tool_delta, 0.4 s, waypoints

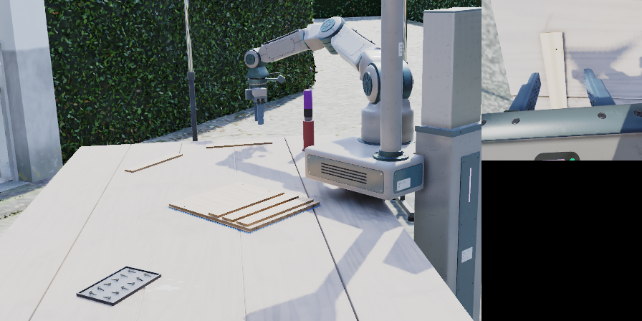R 46 481 2444, 0 100 -1, 15 -1 -99, 58. Base. Camera 574, -1 25 97, 100 4 0

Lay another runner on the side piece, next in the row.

R503485499501500501500 B500500500
